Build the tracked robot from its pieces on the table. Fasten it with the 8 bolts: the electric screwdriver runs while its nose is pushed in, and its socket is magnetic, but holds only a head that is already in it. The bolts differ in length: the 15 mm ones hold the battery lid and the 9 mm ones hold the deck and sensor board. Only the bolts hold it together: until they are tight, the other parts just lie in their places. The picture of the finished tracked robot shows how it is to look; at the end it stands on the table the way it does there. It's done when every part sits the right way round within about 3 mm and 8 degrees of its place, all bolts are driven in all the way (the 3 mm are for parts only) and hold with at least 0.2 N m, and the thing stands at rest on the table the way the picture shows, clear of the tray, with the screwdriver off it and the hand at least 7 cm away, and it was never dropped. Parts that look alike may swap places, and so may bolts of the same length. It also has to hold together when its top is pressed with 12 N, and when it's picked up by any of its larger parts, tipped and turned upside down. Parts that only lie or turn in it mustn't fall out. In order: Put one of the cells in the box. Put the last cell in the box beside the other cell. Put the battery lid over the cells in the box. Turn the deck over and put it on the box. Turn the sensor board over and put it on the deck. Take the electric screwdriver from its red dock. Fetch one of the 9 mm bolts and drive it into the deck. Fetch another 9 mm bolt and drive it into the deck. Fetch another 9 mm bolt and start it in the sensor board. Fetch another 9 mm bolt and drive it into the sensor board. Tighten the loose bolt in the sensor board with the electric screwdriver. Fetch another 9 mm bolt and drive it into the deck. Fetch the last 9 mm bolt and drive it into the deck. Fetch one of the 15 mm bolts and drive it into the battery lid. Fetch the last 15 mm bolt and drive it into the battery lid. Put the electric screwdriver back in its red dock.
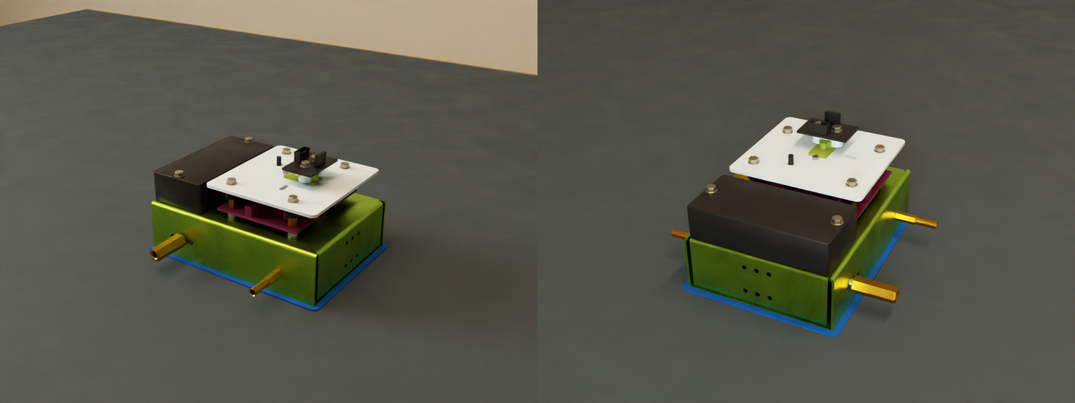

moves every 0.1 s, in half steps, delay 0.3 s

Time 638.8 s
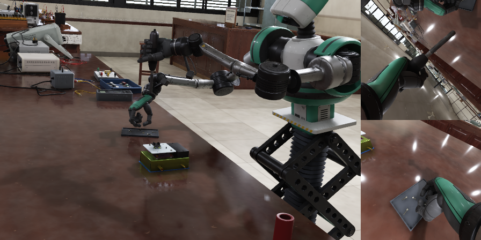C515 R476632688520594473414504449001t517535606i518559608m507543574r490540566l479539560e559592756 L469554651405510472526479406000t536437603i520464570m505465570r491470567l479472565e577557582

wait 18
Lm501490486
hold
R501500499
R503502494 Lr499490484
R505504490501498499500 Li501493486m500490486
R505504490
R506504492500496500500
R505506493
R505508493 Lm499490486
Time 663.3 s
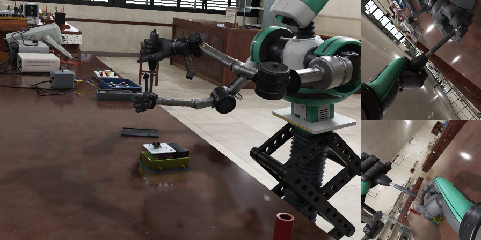C515 R485592654556476421419500442000t518540606i519553607m507544564r490543557l478541552e559605729 L469554651405510472526479406000t536437603i520464570m505465570r491470567l479471566e577557582

R503494500500514500500e519510515
R503494503500514500500
R503494503500512500500
R503496500500504500500
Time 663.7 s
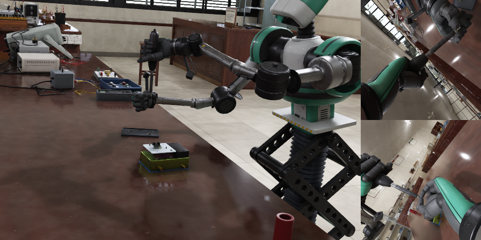C515 R485591654553476419416500445000t518540606i519553607m507544564r490543557l478541552e561606730 L469554651405510472526479406000t536437603i520464570m505465570r491470567l479472565e577557582

R501496499500496500500 Ll498488482
R500498497500488500500
R500498500499484501500
R500498500499482501500i501497499
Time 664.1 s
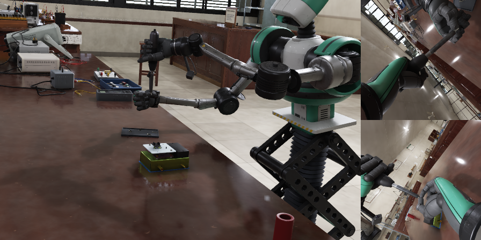C515 R485590654550476417414500448000t518540606i519553607m507544564r490543557l478541552e562607731 L469554651405510472526479406000t536437603i520464570m505465570r491470567l479472565e577556582

R500498500500480500500
R501498499500482500500
R501498499500486500500t500503498i500496498
R501498499501494501500
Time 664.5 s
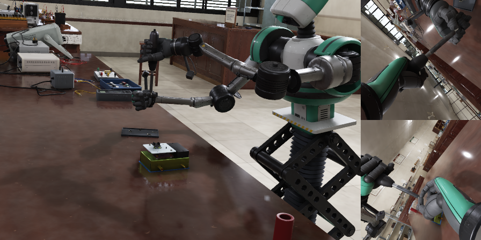C515 R485590654559476423421499439000t518541606i519554607m507544564r490543557l478541552e558604729 L469554651405510472526479406000t536437603i520464570m505465570r491470567l479472565e577556582

R501498499501506501500
R503498500500514500500 Lr498490484
R504498502500518500500
R503496503500516500500
